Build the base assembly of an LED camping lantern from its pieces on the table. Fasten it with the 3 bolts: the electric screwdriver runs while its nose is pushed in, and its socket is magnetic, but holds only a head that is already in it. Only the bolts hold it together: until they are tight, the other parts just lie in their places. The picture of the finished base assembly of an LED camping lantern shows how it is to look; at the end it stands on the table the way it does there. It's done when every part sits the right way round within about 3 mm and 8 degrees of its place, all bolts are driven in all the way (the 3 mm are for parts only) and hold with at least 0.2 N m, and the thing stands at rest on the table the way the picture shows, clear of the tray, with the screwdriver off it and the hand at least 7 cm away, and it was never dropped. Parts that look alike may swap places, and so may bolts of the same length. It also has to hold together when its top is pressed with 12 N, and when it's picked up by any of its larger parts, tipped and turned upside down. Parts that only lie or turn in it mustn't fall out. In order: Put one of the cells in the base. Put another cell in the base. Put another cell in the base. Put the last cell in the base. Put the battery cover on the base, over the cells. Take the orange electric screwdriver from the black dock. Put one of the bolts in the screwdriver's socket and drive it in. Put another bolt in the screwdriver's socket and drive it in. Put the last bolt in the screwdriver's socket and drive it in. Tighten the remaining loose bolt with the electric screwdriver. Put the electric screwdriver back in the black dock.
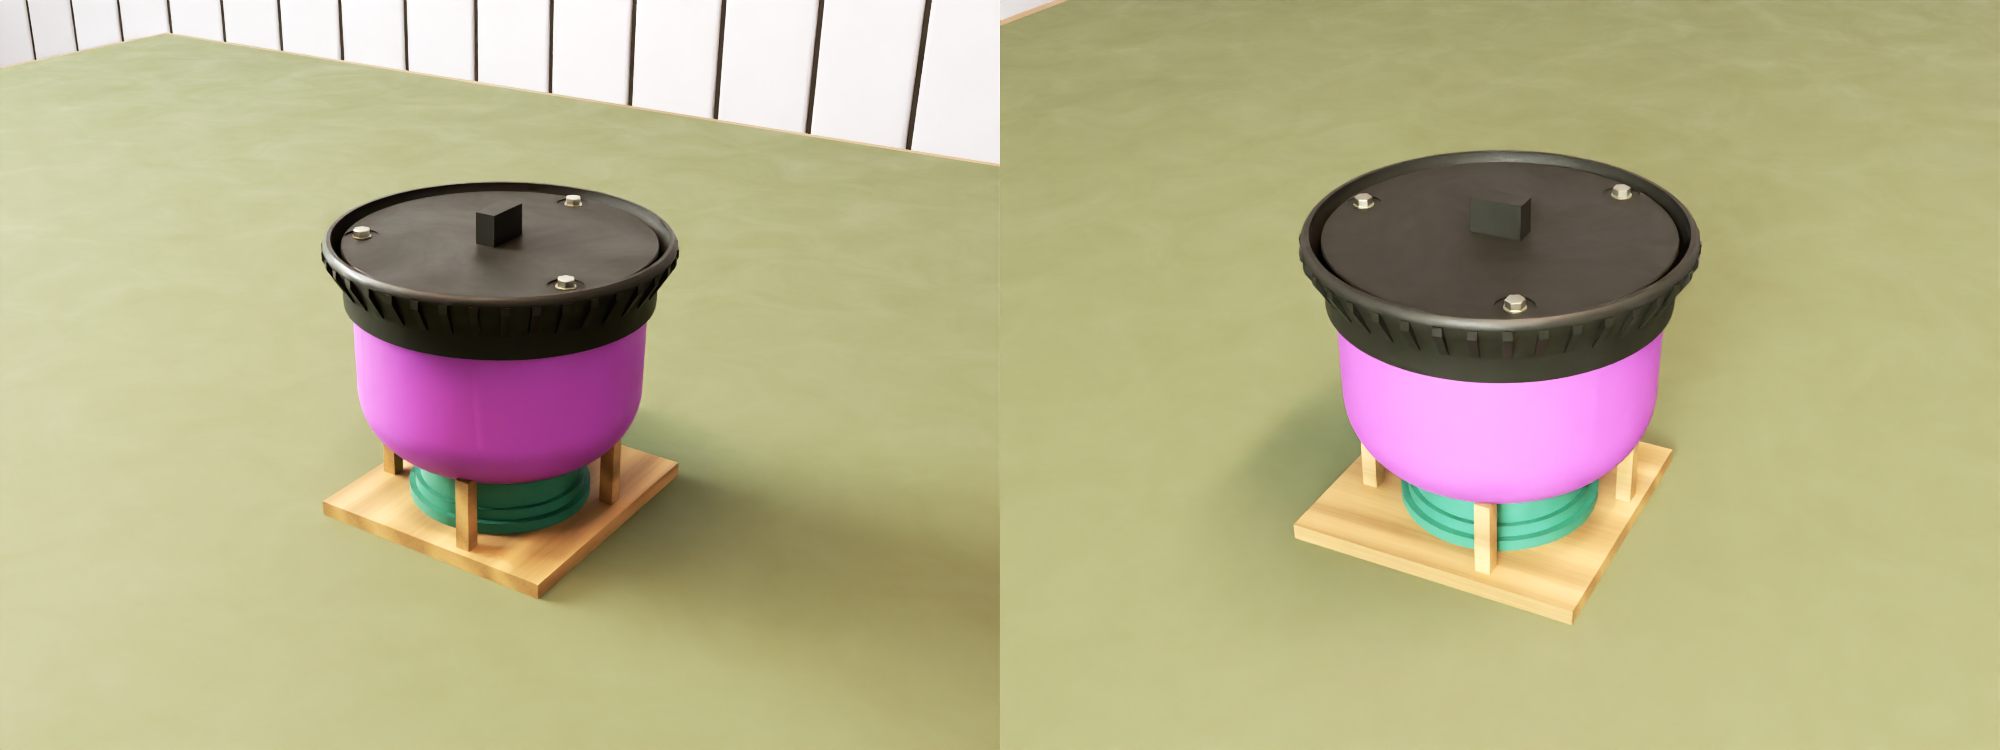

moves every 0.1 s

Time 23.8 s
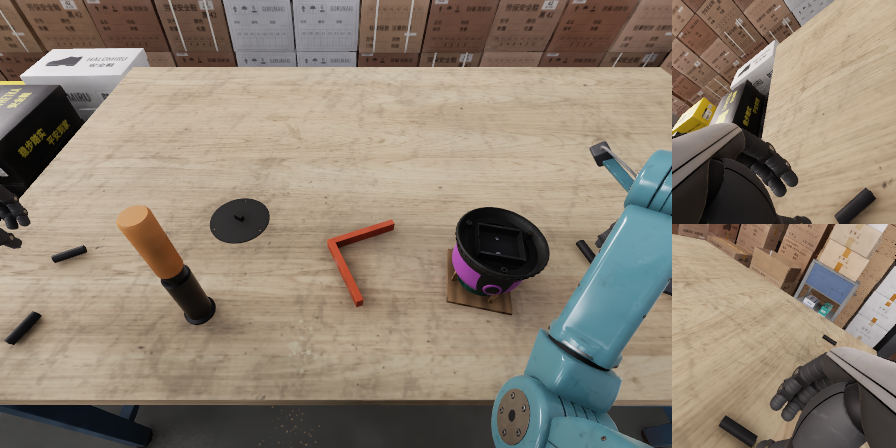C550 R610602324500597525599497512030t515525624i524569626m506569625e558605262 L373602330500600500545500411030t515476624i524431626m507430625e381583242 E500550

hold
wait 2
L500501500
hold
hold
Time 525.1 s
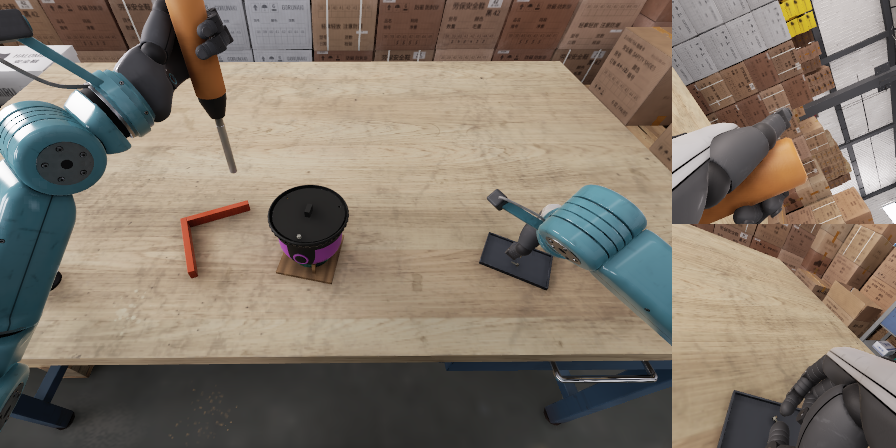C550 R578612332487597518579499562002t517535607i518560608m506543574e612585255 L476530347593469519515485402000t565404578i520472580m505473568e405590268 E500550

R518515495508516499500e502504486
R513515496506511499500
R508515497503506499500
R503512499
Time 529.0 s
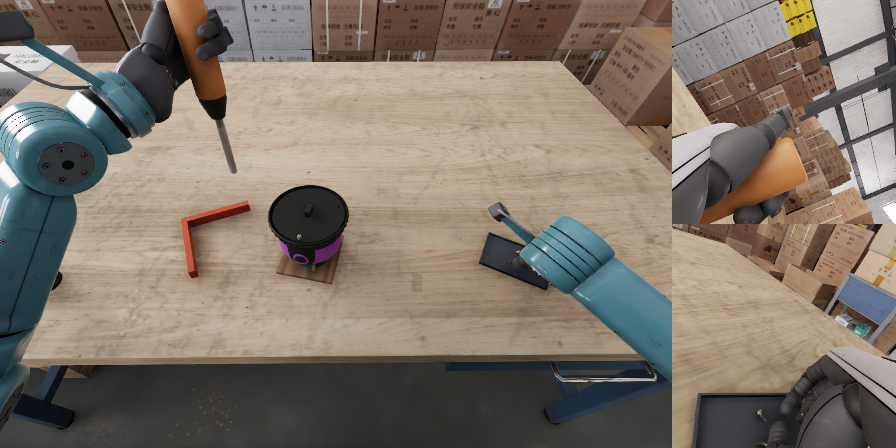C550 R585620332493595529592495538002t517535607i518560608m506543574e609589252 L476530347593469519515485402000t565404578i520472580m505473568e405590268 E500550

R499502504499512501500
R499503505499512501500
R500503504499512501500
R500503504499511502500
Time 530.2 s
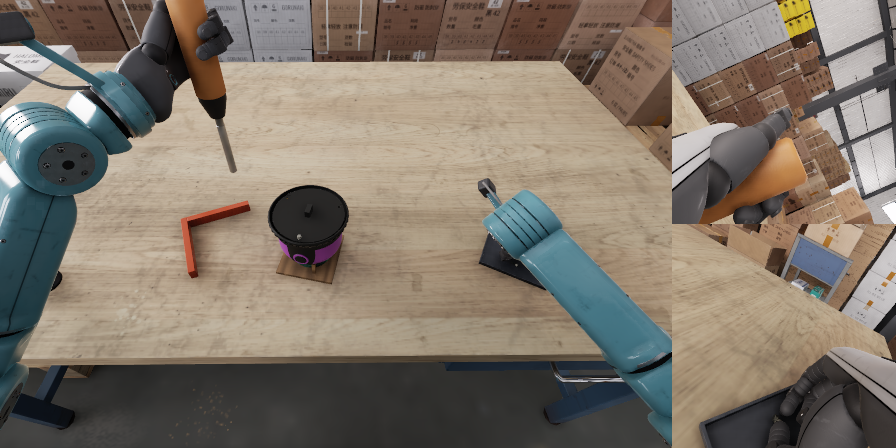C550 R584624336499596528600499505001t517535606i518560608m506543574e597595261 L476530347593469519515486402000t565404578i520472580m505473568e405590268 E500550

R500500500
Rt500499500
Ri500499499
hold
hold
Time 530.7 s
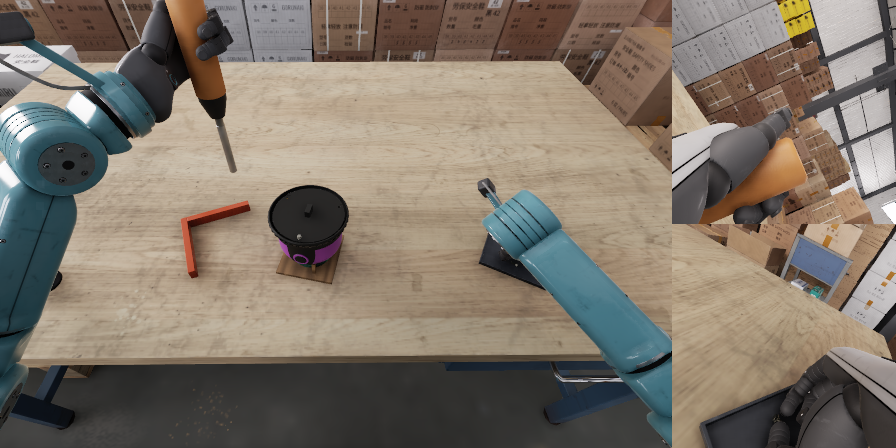C550 R584624336499596528600500505002t517534606i518559607m506543574e597595261 L476530347593469519515486402000t565404578i520472580m505473568e405590268 E500550

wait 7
R500502499
hold
R501502500i500500501
Rt500502501i500498501
Rt500504501i501496501
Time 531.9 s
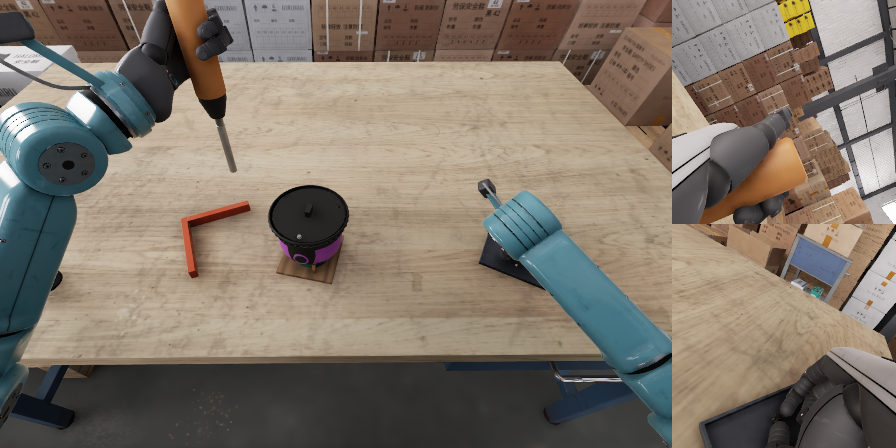C550 R585624335499596528600500505001t518535606i518558608m506543574e597594260 L477530347593469518515486402000t565404578i520472580m505473568e405590268 E500550

R500502500i501495500
Ri500495500
Rt499502500i500495500
Rt500497500i500499500
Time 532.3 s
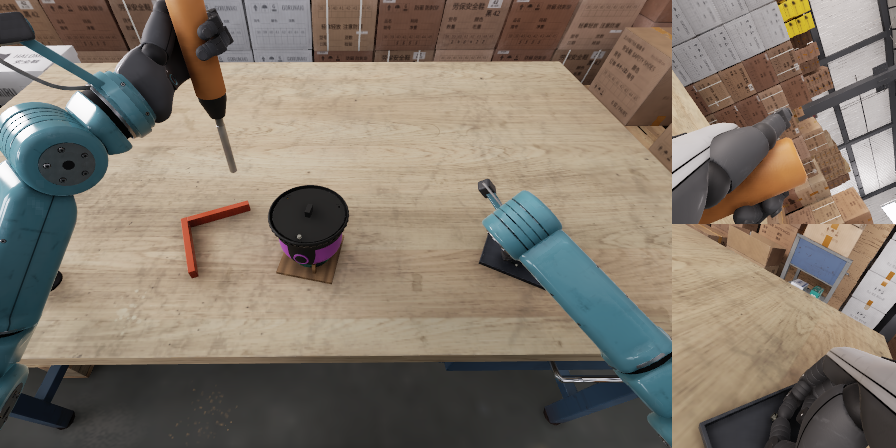C550 R585624335499596528600499505000t518539606i519553608m506543574e597594260 L477530347593469518515486402000t565404578i520472580m505473568e405590268 E500550

Rt500500499i501498499m500500498
Rt500501499m500500497
Rm500500497
R500500500i500499500m500500497
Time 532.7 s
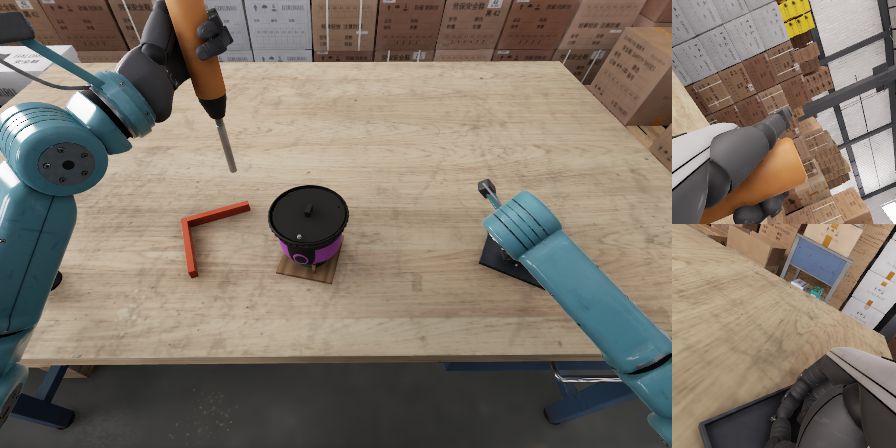C550 R584624336499596528600499505000t518538605i520552607m507543572e597595261 L476530347593469519515486402000t565404578i520472580m505473568e405590268 E500550

R500499500m500500497
R500497500
R500494500i500498499
R500492499
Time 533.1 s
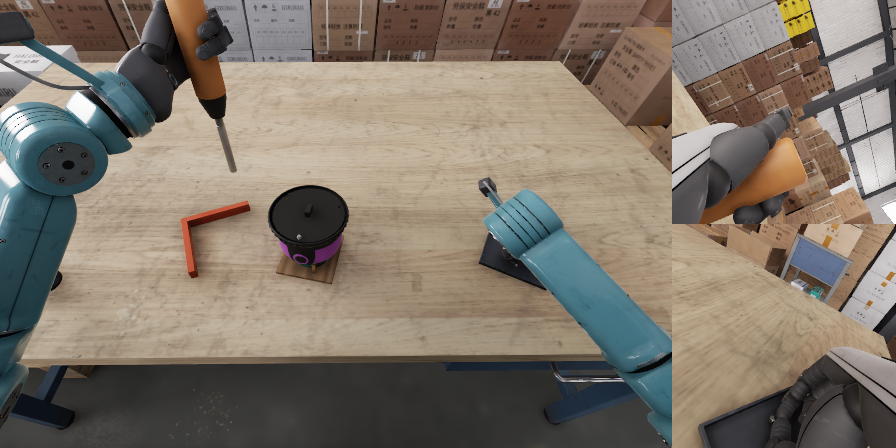C550 R584624336499596528600500505000t518538605i520551608m507543569e597594261 L476530347593469519515486402000t565404578i520472580m505473568e405590268 E500550

R500492499
R499492500e495503500
R500493499e489508497
R499494499e482514494
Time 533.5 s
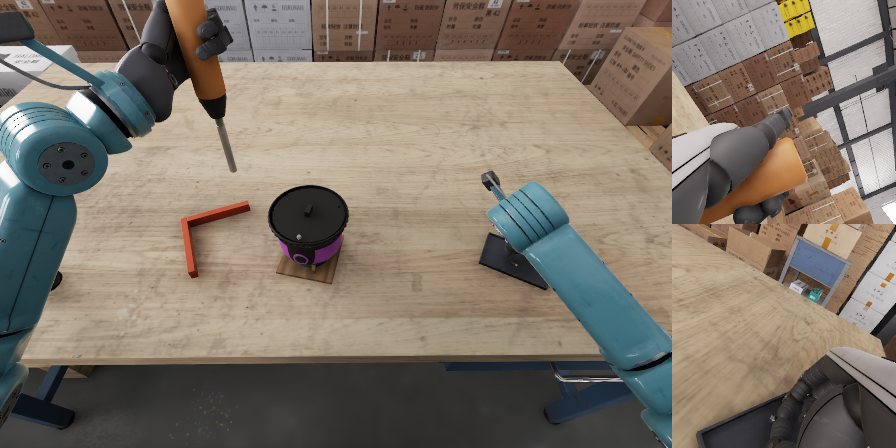C550 R584620335499596528600500505000t518538606i519551607m507543569e595596261 L476530347593469519515486402000t565404578i520472580m505473568e405590268 E500550

R500496498e478515493
hold
hold
hold
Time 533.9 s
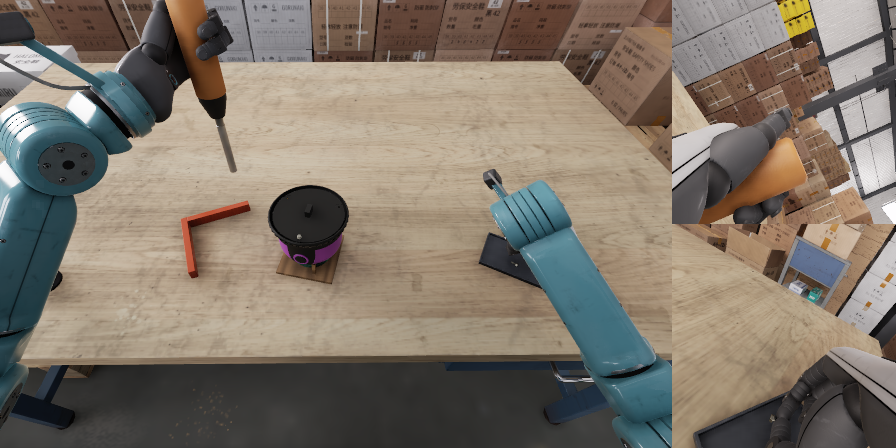C550 R584619335499596528600500505000t518538606i519551607m507543569e589599259 L476530347593469519515486402000t565404578i520472580m505473568e405590268 E500550

hold
hold
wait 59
R499497500e493504499 L503498500501500499500
R497489501501499501500e478510499 L512496502503501495500
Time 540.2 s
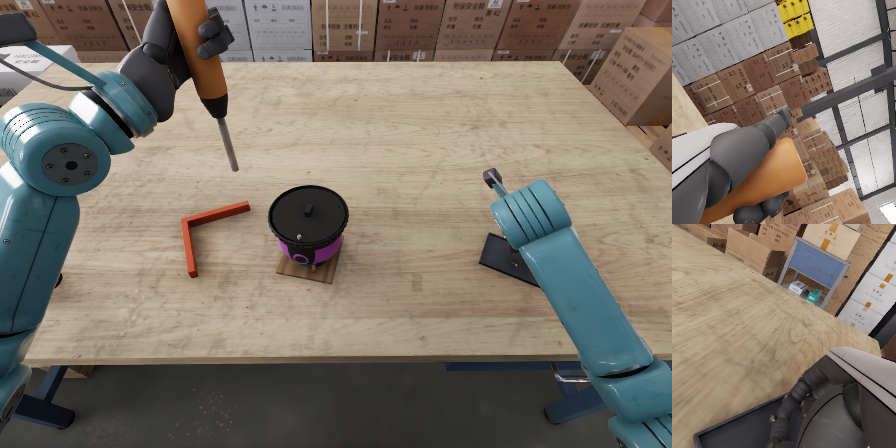C550 R584618335499596528600500506000t518538606i519551607m507543569e588600259 L477529347593467518515487402000t565404578i520472580m505473568e405591268 E500550

R493483502501496503500e470511500 L521494504506502490500
R488483504503491505500 L527492505508502486500
R484485506505487507500 L530493506509502484500
R481488507505485509500 L532496506509502484500
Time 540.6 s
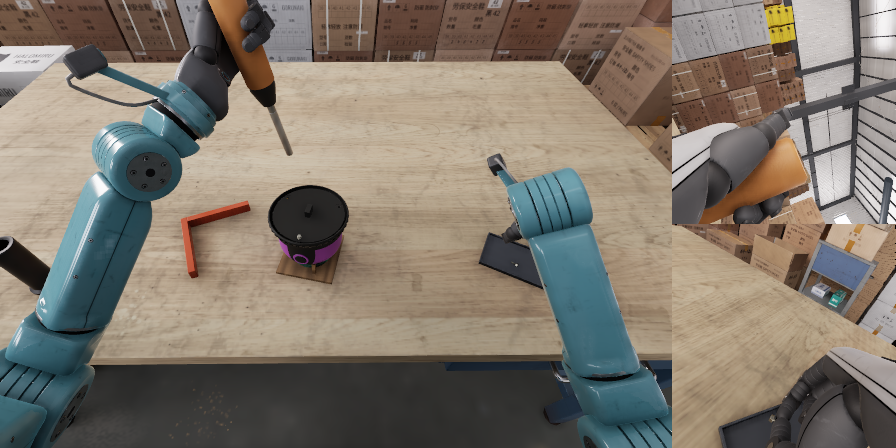C550 R579612337489594531598506517000t518538606i519551607m507543569e581603259 L486526349585449511510495401000t565404578i520472580m505473568e419595271 E500550

R480490508505485510500 L531499507509502484500
R479491508505485510500 L530505507509502485500
R479493508506485509500 L525511506508502487500
R478494508506484509500 L515515504504501492500
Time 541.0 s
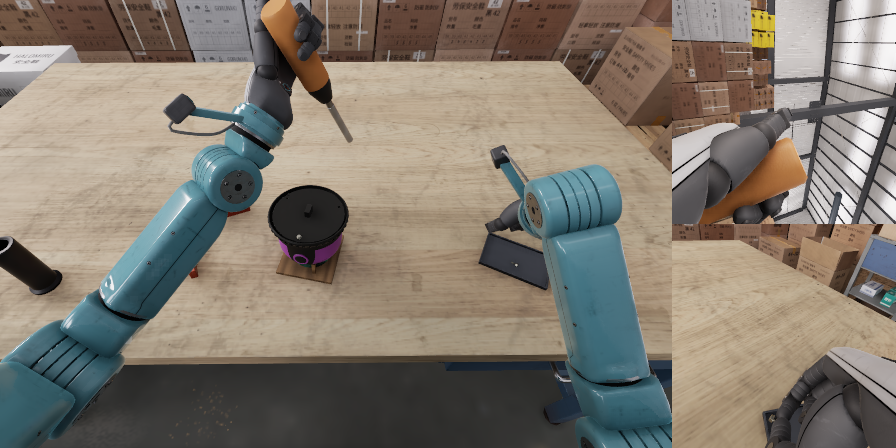C550 R568608341467588533589518542000t518538606i519551607m507543569e580604258 L499529351571430500507507400000t565404578i520472580m505473568e426593276 E500550

R479494508505484510500 L506514502
R479494509505484510500 L502507500
R479495509506485510500 L501502500
R478495509506485510500
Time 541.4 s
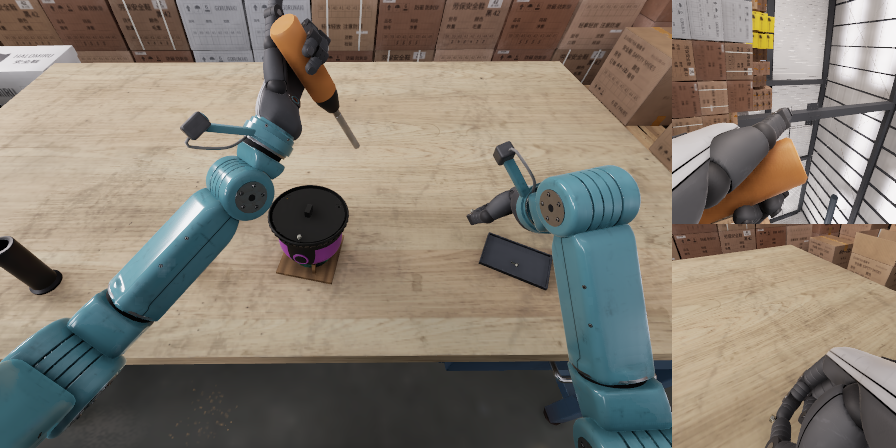C550 R559605344447580530574526562000t518538606i519551607m507543569e579604257 L500532352571429500507507400000t565404578i520472580m505473568e426593276 E500550

R478494509505484510500 L500499500501500500500
R478494509505484509500
R479495509506485509500
R478495509506485510500
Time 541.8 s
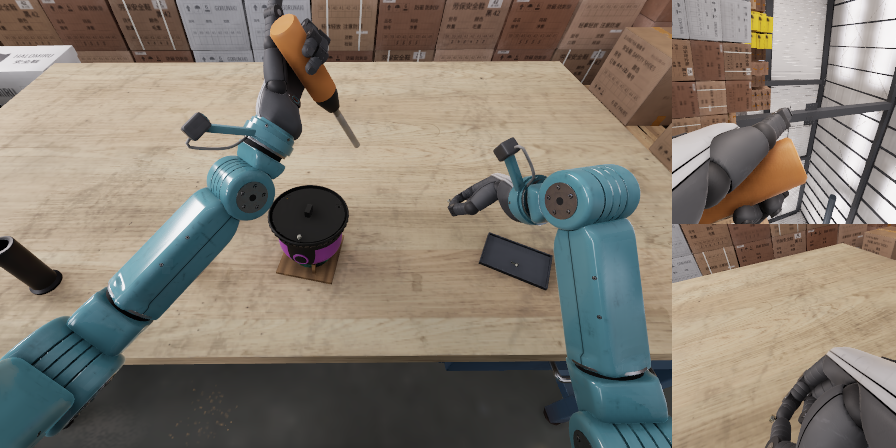C550 R549603348431569521554529579000t518538606i519551607m507543569e578604258 L500532352570429500507507401000t565404578i520472580m505473568e426593277 E500550

R478494509505485510500
R478494510505485510500
R478495510506485510500
R478495510506484510500
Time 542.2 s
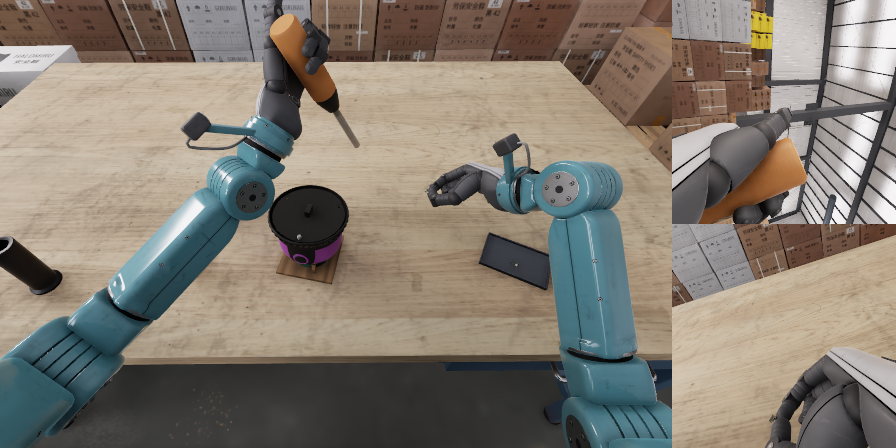C550 R539600352419557509530528591000t518538606i519551607m507543569e577603261 L500532352570429500507507401000t565404578i520472580m505473568e426593277 E500550

R478495510506484509500
R478495510505485509500e504491514
R478495510505485510500e506489515
R479494511505485510500
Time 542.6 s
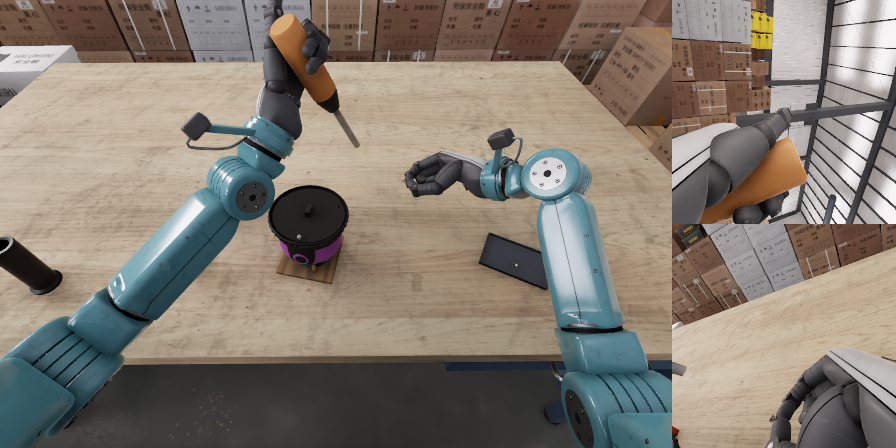C550 R529597356411545493505524597000t518538606i519551607m507543569e577599267 L500532352570429500507507401000t565404578i520472580m505473568e426593277 E500550

R477494511506485510500
R476494510506485509500e494487521
R477493510505485509500e498483523
R479493510505485509500e496479525
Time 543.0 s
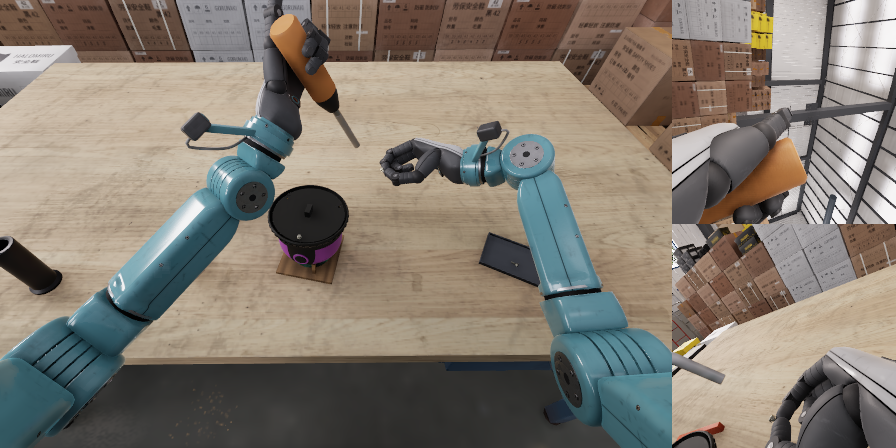C550 R519594360409534476480515597000t518538606i519551607m507543569e575593276 L500532352570429500507507401000t565404578i520472580m505473568e426593277 E500550

R479491510505485510500
R479489510505485510500
R481487508505486509500
R488486505505488507500
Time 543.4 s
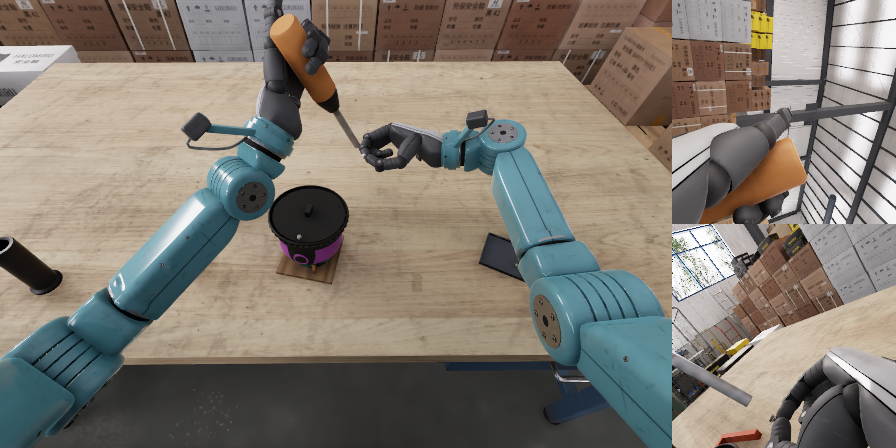C550 R511589363412524459458504591000t518538606i519551607m507543569e568582288 L500532352570429500507507401000t565404578i520472580m505473568e426593277 E500550

R494488502503491505500
R498493500
R500498500501499500500
R501500500
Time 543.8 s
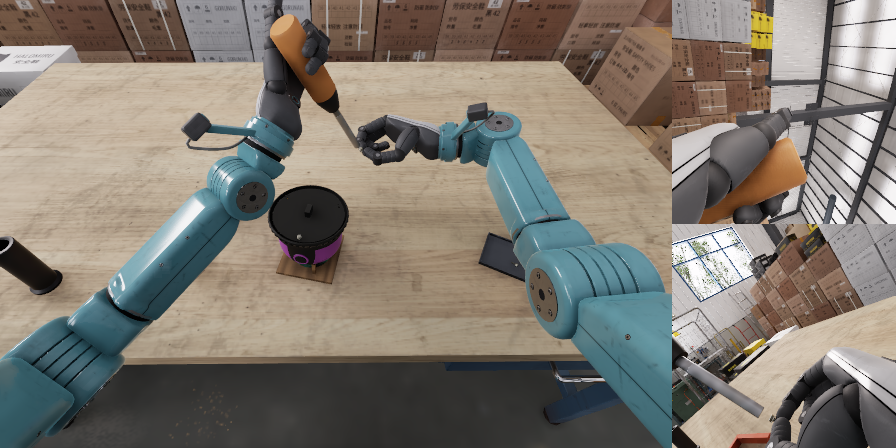C550 R510586363414522454453500588000t518538606i519551607m507543569e566576292 L500532352570429500507507401000t565404578i520472580m505473568e426593277 E500550

R501499500500500500500
hold
R500500500
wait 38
R499499500t501504499i501496498
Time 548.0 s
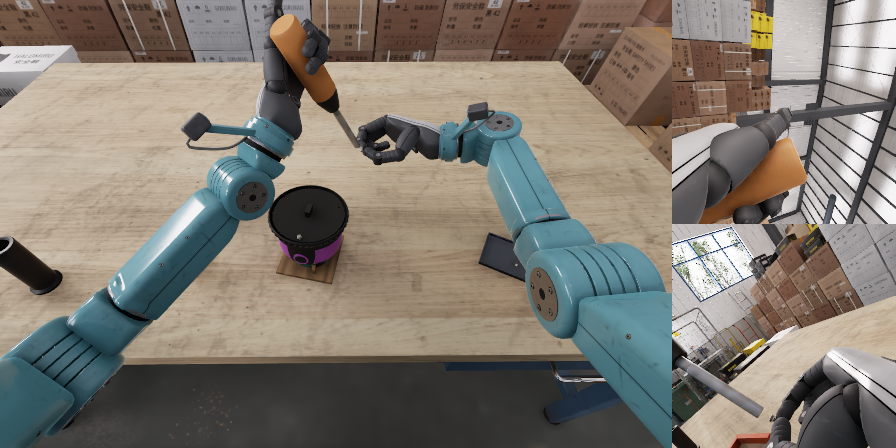C550 R510586363414522454453500588000t518538606i519551607m507543569e566576293 L500532352570429500507507401000t565404578i520472580m505473568e426593277 E500550

R498498499t501508496i501493495m500501499
R498498498t502512494i502490493m500500497
R498498498
R498498499i500489492m500500497
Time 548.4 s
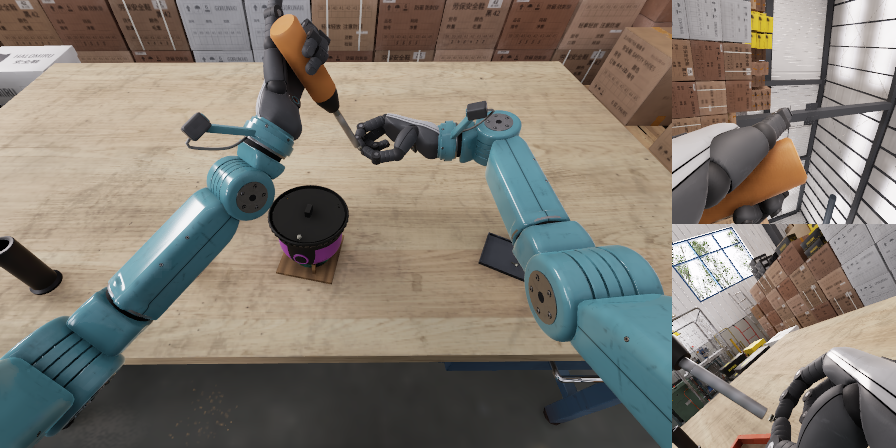C550 R510586363414522454453500588000t518539606i521551607m507544567e566576292 L500532352570429500507507401000t565404578i520472580m505473568e426593277 E500550

R499498500t502512493i502489493m500501497
hold
Rm500501498
hold
hold
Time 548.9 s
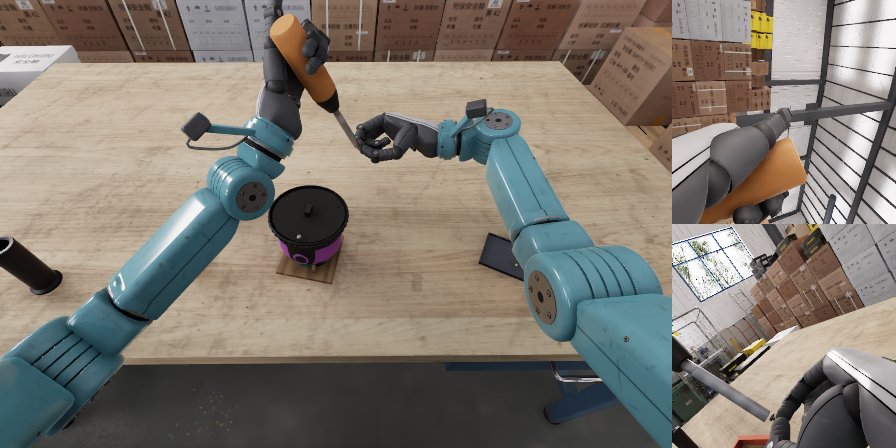C550 R509585363414522454453500588000t518539606i519551608m507545563e566576292 L500532352570429500507507401000t565404578i520472580m505473568e426593277 E500550

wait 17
Rt501513492
hold
hold
hold
hold
hold
hold
hold
hold
hold
hold
hold
hold
Ri502490494
hold
hold
hold
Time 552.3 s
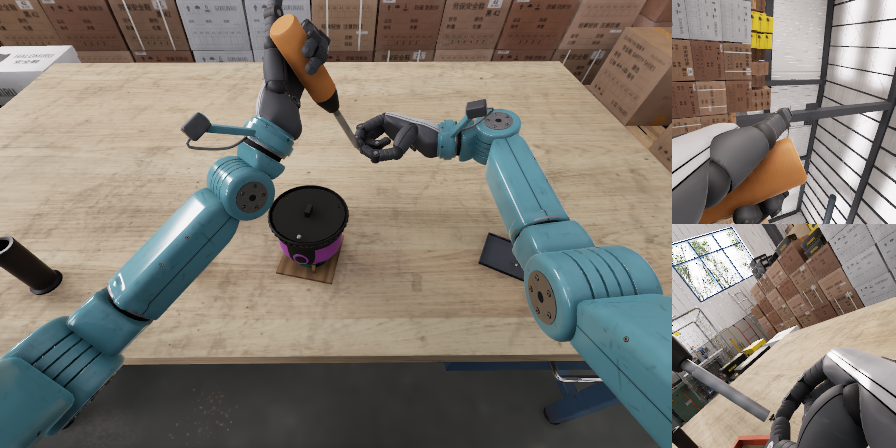C550 R509585363414522454453500588000t518539607i519551608m507545563e566576292 L500532352570429500507507401000t565404578i520472580m505473568e426593277 E500550

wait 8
R500500499
hold
R500501499
hold
